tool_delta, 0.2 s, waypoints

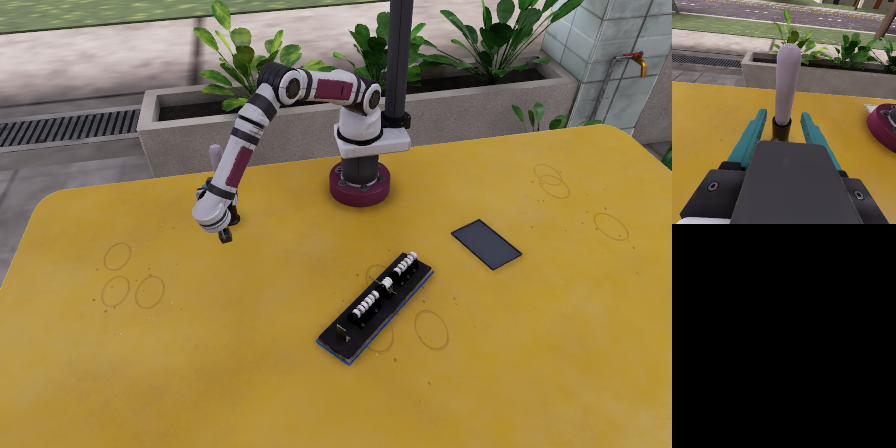R -289 708 914, -16 40 90, 99 0 17, 50. Camera 860, -2 68 73, 100 2 0

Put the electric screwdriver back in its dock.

R495502490500500500501
